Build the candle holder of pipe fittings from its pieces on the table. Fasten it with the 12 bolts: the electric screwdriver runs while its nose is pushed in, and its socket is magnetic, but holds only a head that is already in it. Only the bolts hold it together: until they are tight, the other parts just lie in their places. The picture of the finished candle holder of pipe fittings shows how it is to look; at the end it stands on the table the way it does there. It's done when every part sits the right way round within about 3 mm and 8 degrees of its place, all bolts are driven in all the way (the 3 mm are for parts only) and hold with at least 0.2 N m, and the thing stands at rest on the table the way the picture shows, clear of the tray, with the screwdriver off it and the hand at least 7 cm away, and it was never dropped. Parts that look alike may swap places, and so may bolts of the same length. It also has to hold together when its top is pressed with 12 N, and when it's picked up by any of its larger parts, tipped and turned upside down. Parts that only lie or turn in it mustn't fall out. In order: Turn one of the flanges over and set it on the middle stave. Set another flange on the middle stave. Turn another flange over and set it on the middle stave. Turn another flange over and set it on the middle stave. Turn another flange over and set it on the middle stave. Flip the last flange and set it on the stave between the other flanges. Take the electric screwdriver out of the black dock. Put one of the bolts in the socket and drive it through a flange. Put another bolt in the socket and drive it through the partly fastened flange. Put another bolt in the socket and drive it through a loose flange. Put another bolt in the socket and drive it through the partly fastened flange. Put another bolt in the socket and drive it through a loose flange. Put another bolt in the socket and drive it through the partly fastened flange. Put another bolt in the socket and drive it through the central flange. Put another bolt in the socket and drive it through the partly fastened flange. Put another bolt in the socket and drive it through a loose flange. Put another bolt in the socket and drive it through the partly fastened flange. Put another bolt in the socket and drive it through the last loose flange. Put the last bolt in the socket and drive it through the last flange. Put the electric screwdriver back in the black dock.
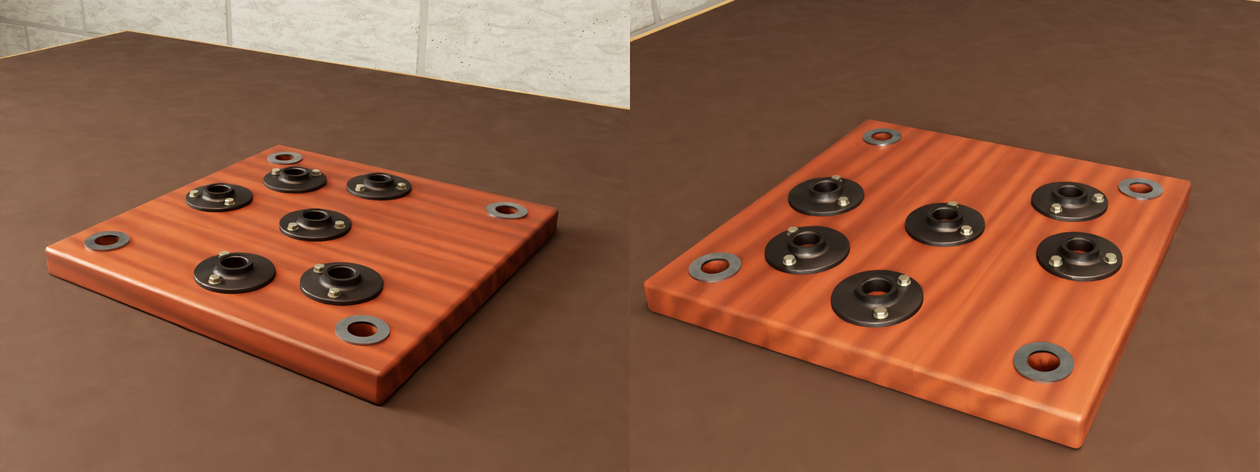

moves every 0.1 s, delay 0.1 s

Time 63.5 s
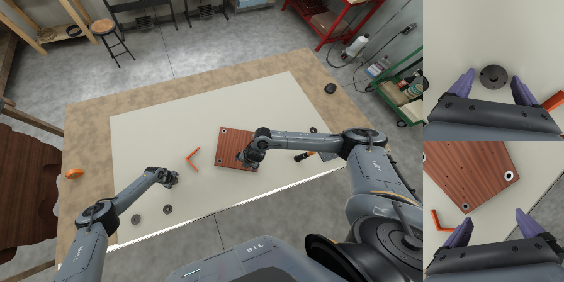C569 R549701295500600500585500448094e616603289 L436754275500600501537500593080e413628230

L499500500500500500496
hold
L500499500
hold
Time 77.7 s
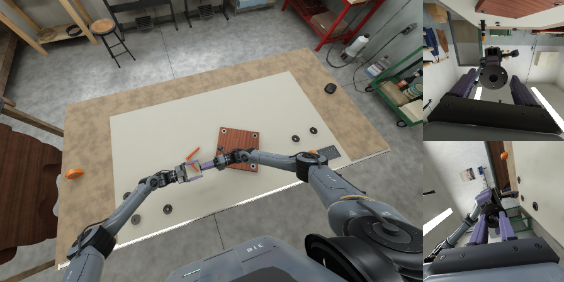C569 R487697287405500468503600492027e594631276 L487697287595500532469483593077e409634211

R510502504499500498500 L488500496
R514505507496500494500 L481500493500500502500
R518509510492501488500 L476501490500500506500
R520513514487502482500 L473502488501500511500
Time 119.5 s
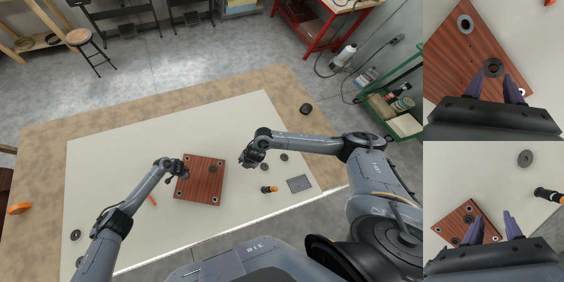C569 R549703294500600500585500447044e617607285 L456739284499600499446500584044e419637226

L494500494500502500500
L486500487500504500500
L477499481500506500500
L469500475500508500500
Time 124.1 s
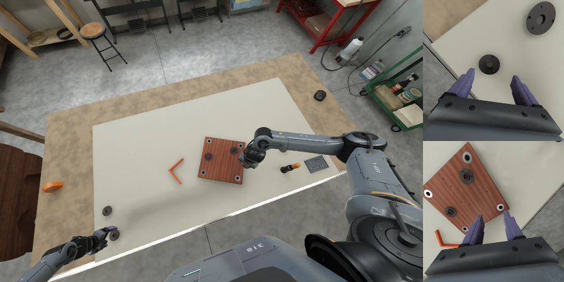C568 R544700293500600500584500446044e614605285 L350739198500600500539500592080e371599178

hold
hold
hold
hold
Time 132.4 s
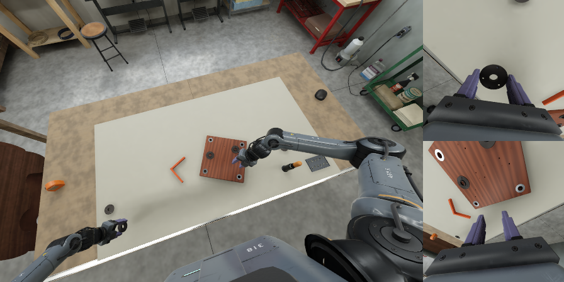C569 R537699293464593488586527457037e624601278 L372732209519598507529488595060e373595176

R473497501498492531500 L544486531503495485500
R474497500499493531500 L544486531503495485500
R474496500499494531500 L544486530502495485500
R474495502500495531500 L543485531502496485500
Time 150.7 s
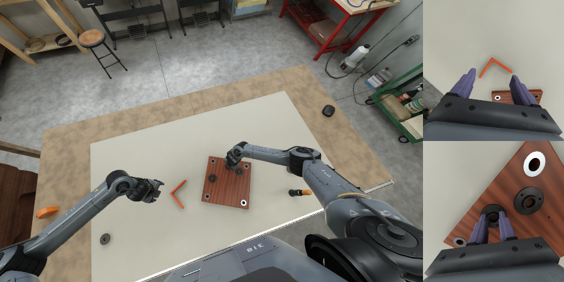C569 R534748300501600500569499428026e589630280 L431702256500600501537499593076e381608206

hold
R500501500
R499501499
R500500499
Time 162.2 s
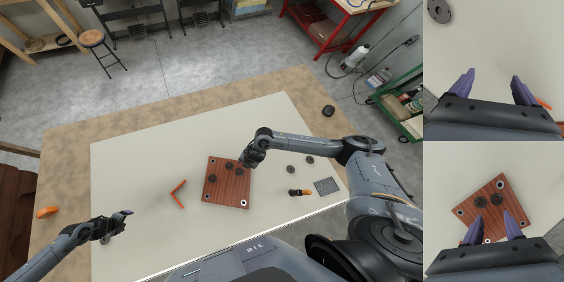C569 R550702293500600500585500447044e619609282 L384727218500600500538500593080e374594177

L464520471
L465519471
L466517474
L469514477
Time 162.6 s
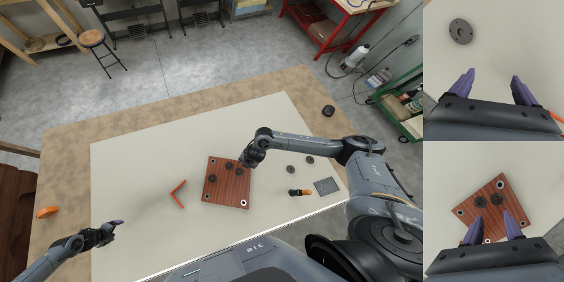C569 R550702293500600500585500447044e619609282 L366737203500600500538500593080e375597175

L478510483
L487507489
L493504494
hold
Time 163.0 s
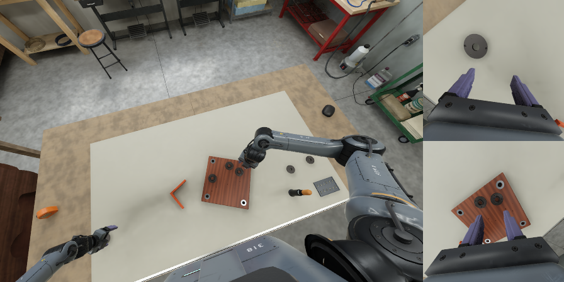C569 R550702293500600500585500447044e619609282 L357740197500600500538500593080e377601175

hold
hold
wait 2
B499505500
B497518500
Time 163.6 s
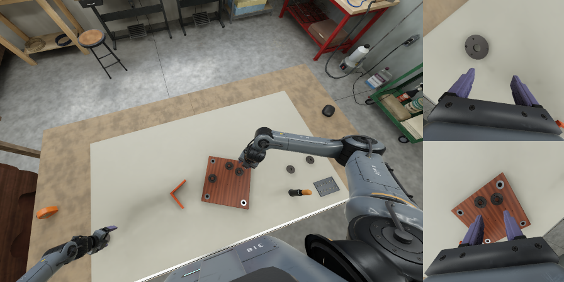C569 R550702293500600500585500447044e619609282 L357741196499600500538500593080e377601175

B496533501
B495539501
B496534500
B497520500
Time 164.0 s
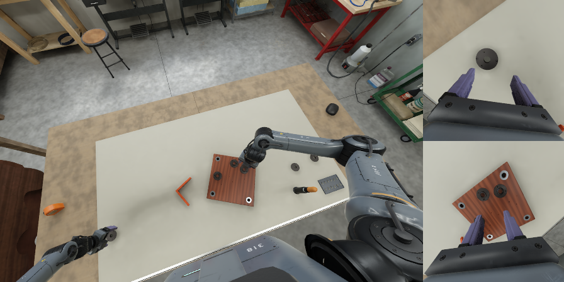C569 R547703294499600500584501446044e617610282 L353742197499600500538500592080e374602177

hold
hold
hold
hold
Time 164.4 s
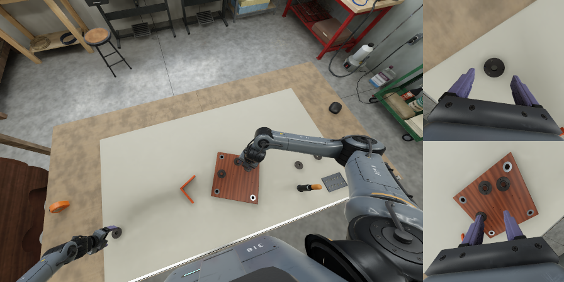C569 R551705293500600500584500445044e620612282 L357744199500600500539500592080e376604178

hold
hold
hold
hold
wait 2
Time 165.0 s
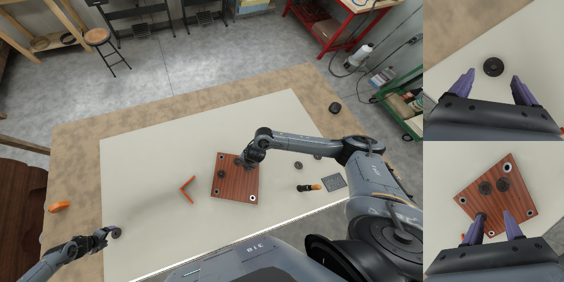C569 R551705293500600500584500445044e619612281 L356744198499600500539500592080e376604178

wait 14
L500503500
L500507500
L501512500
L500517500
L500520500
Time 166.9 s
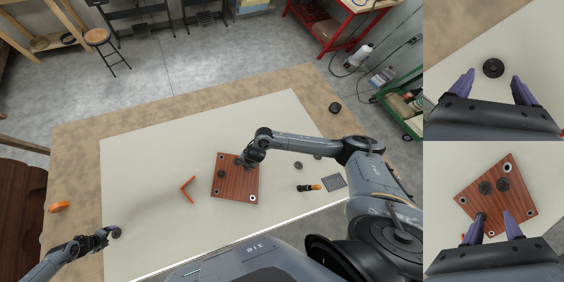C569 R551705293500600500584500445044e619612281 L356747198500600500539500592080e377607179

L500520500
L500517500
L500513500
L500509500
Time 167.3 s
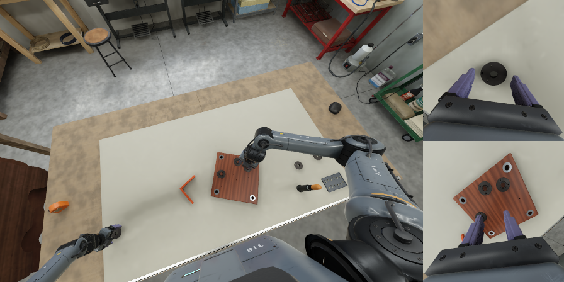C569 R551705293500600500584500445044e619612281 L356755198500600500539500592080e382616182

L499505500
L500503500
L499501500
hold
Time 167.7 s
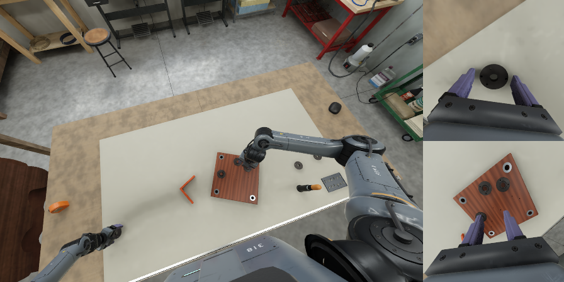C569 R551705293500600500584500446044e619612281 L356758198500600500539500592080e384619184

L500500500500500500496
hold
hold
hold
L500500500500500500496
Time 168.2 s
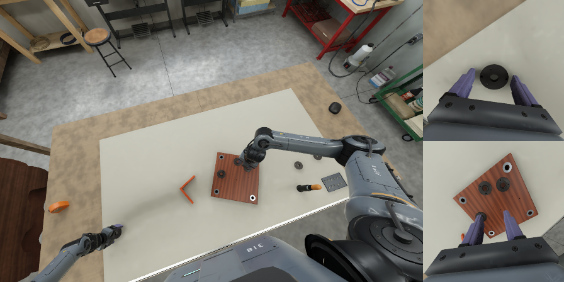C569 R551705293500600500584500445044e619612281 L356759198500600500539500592078e384619184

hold
L500500500500500500496
hold
L500500501500500500496
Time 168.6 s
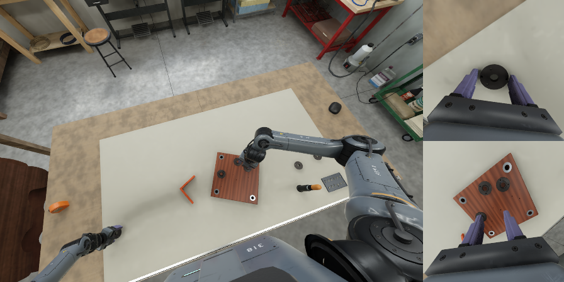C569 R551705293500600500584500445044e619612281 L356759198500600500539500592068e384619184

hold
L500500500500500500496
hold
L500500499500500500496
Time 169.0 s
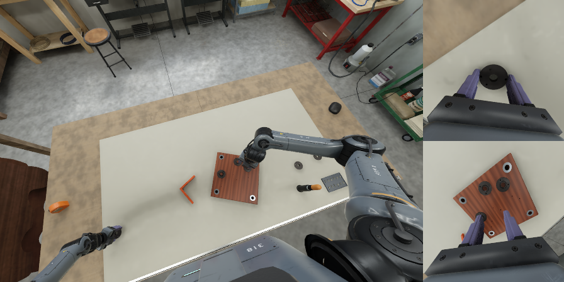C569 R551705293500600500584500445044e619612281 L356759198500600500539500592060e384619184

hold
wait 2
L500499500
L500498500
L499496501
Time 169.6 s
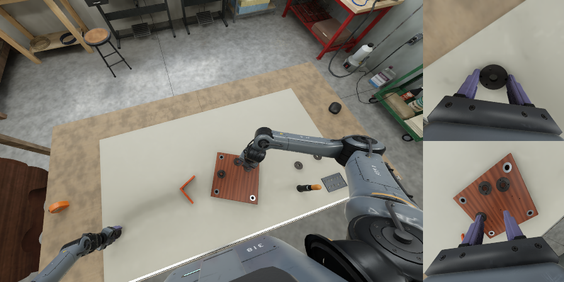C569 R551705293500600500584500445044e619612281 L356758198500600500539500592060e384619183

L499489500
L499482500
L500477499
L501475500
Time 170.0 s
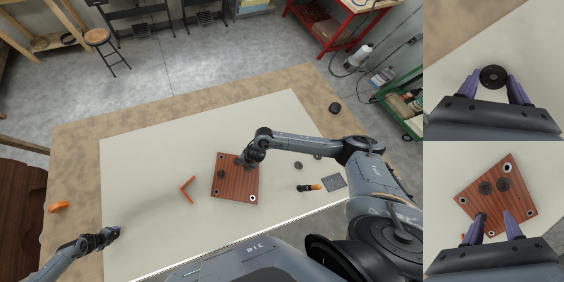C569 R551705293500600500584500446044e619612281 L356754198499600500539500592060e380614181

L500479500
L499485501
L500492501
hold
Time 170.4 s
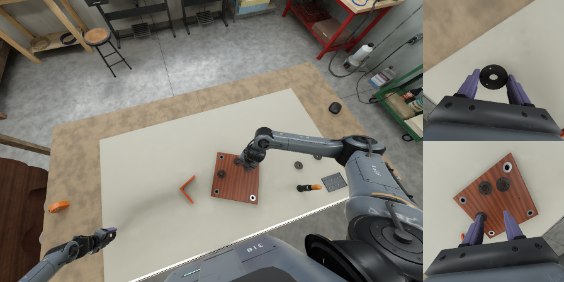C569 R551705293500600500584500445044e619612281 L356745198499600500539500592060e376605178

hold
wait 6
R499500500500500500496 L501500501
R497500499499499503500 L505498504501500498500
R494501499498498507500 L511497508501499496500
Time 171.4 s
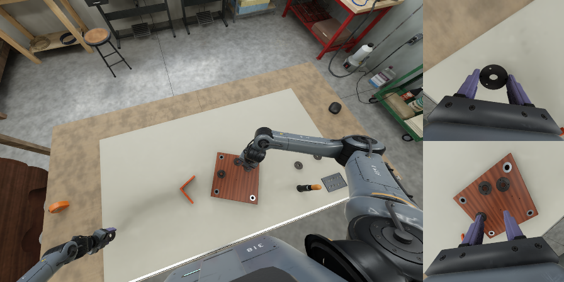C569 R551705293500600500584500445044e619612281 L356744198500600500539500592060e376605177

R489501500496496512500 L521494514502499494500
R482501500495494517500 L531492521503498491500
R477501500495492523500 L537490526503498488500
R473500499495491528500 L541489530504498486500
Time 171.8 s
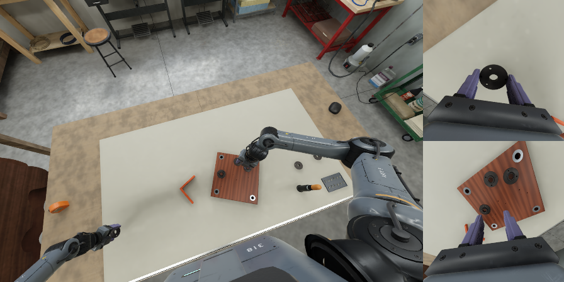C569 R547706293487599496586509449044e624611278 L363742203507600503538495593060e375603177

R473498500495491529497 L543487532504497486500
R473496500496492530500 L544485531504497485500
R472496499497492531500 L544483531504497485500
R473496498498493531500 L544483530503498485500
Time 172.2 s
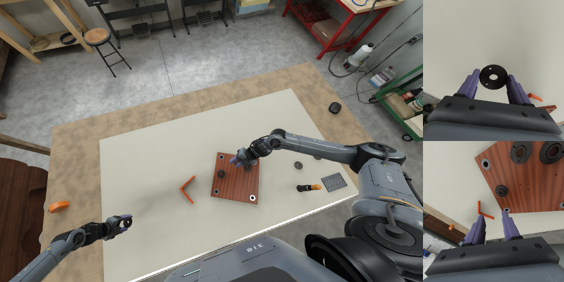C569 R535705293450585484582540459037e628611273 L382737216527596509531483593060e375602179

R473496500498494531500 L544483531503498486500
R475496502498495530500 L544484532503498486500
R475496501499496530500 L544485532503498485500
R476496501500496530500 L543485532503498485500e503510512
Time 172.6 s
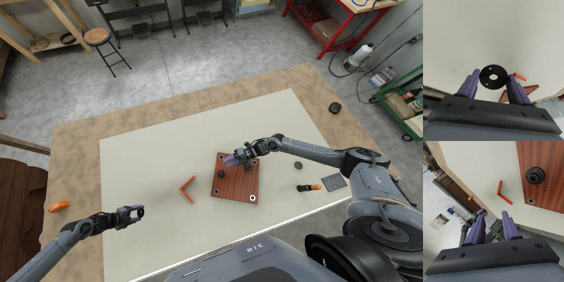C569 R524704293420554475559572465037e624618272 L402730230547587515523472593060e375604181

R476496499500497528500 L543485530503498485500
R475494499500499525500 L543484531503498485500
R474496496500500518500 L543485531503498486500
R473498494500500512500 L542486532503498486500
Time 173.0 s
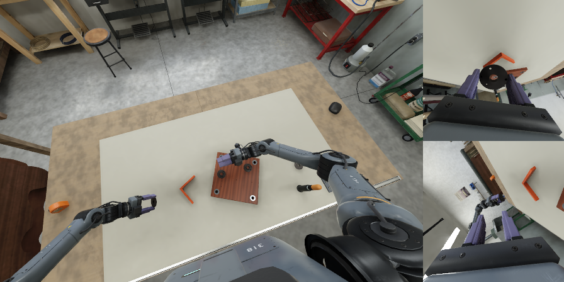C569 R512701293405511471521592467037e610629272 L424722245567572521511463592060e377609186

R475499495500500507500 L542484533503498485500
R479500495 L543483533502498485500
R485500496 L543483532502498485500
R491500496 L543483531503499485500
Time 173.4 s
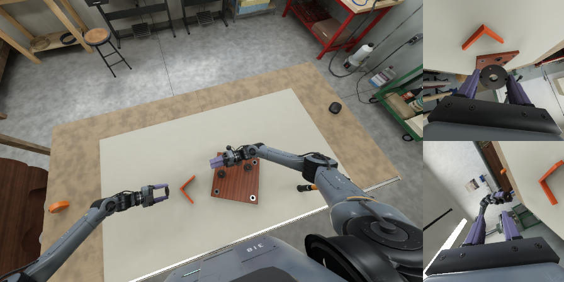C569 R501701291404500470510594467037e601635272 L443715260580555525500459591060e382618192

R496500498 L543483531503499485500
L542483531502499486500
L541485530502499486500
L540486528502499485500
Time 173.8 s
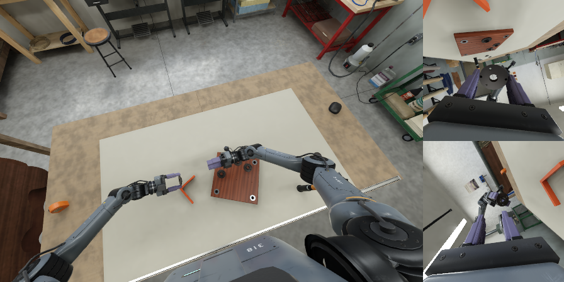C569 R498701290404500471510594467037e600635272 L460709272589537528490457590060e390627200

L540487525502499485500
L538489521503499487500
L532492516503500488500
L525495510503500490500
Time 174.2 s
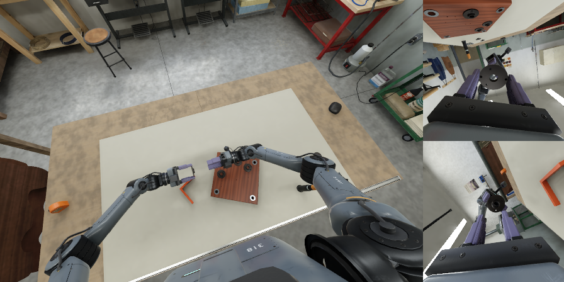C569 R498701290404500471510594467037e600635272 L478703283594515529479458588060e401635209

L517497506502499493500
L511499503501500496500
L505500502501500498500
L501499501
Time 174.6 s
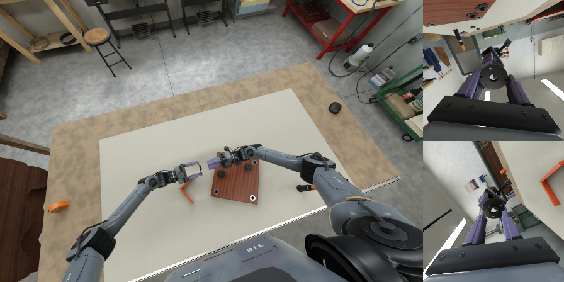C569 R498701290404500471510594467037e600635272 L488701287595501530473458587060e409639213

hold
hold
hold
hold
hold
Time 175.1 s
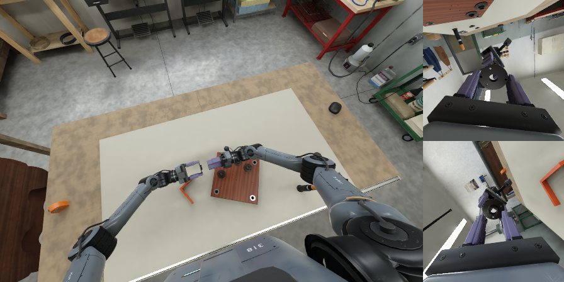C569 R498701290404500471510594467037e600635272 L489701288595500530473457586060e409639213

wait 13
R498500499
R495500498
R491500498
R489500498
R487500497
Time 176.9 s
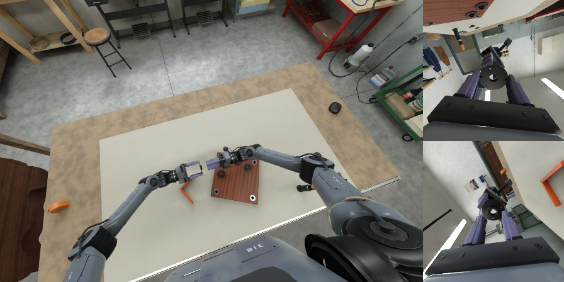C569 R497701290404500471510594467037e599636271 L489701288595500530473457586060e409639213

R487501497
R489501497
R491500498
R495500499
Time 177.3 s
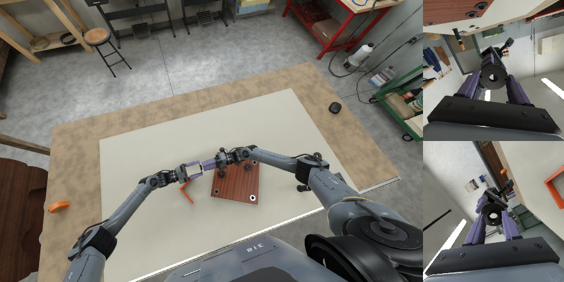C569 R491701288404500470510594467037e596637271 L489701288595500530473457586060e409639213

R498500499
R499500499
hold
R500500500500500500496
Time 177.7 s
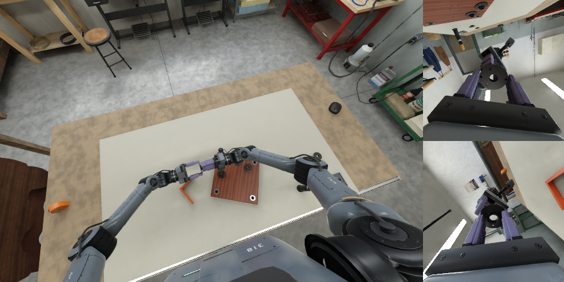C569 R489701288404500471510594467037e595638271 L489701288595500530473457586060e409639213

hold
hold
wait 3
R500500500500500500496
hold
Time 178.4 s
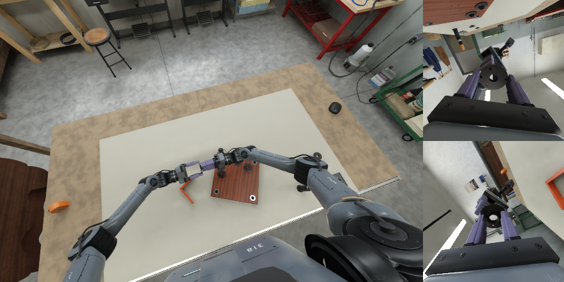C569 R489701288404500471510594467033e595638271 L489701288595500530473457586060e409639213

R500500500500500500496
hold
R500500500500500500496
hold
R500500500500500500496
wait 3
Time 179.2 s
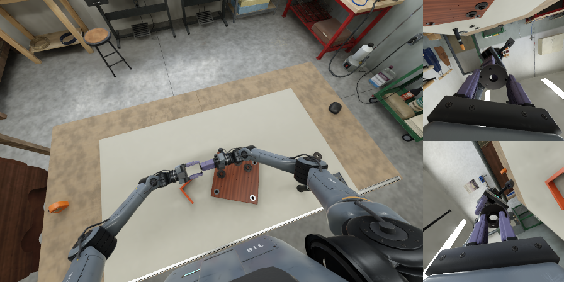C569 R489701288404500471510594467027e595638271 L489701288595500530473457586060e409639213

hold
hold
L500500500500500500516
hold
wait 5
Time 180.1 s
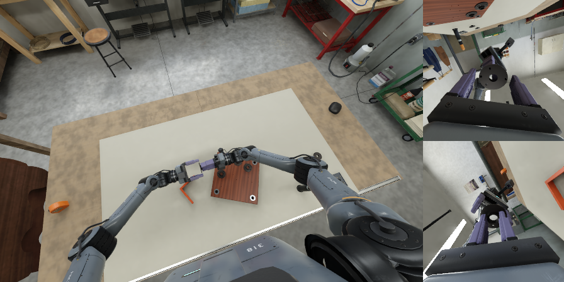C569 R489701288404500471510594467027e595638271 L489701288595500530473457586076e409639213

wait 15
R502500501 L497500499
R507501503 L493501498
R515504503497500496500 L486501496500500501500
R523507502494500491500 L479502493500500502500
R531513499490501484505 L474502489499500507500
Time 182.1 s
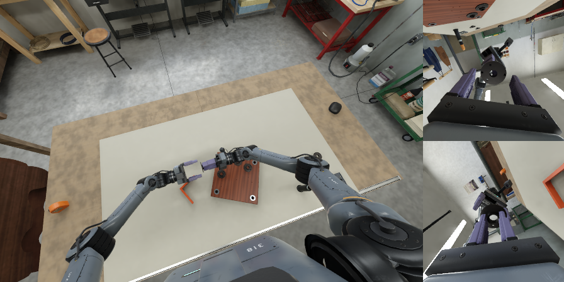C569 R492702288404502471512593466027e597637271 L486701287595501530473457586076e408639212

R537519496486503477500 L471502487498500512500
R539523493483505472500 L470503485497501519500
R540524493482507470500 L471504483496501526500e464470480
R540524493482510469500 L471504482495502530500
